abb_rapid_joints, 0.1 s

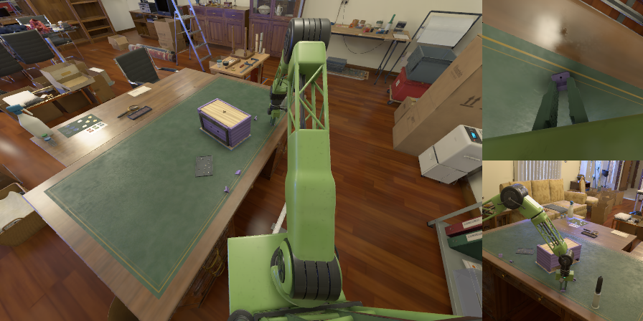R joints 8 53 89 0 38 -99, 951 -121 4, 0 0 -100, -100 -3 0, 17. Torso joints 580. Base. Head -5 50. Camera 17 188 737, 64 -6 -77, -9 -100 0
MoveAbsJ [7.7,53.0,88.9,-0.1,38.1,-99.4], vmax, fine, tool0;
g_MoveTo 16.5;
Set_torso [580.0];
Set_base [0.0,0.0,0.0];
Set_head [-5.0,50.1];

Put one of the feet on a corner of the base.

MoveAbsJ [7.7,52.7,88.9,-0.1,38.3,-99.4], vmax, fine, tool0;
g_MoveTo 0.2;
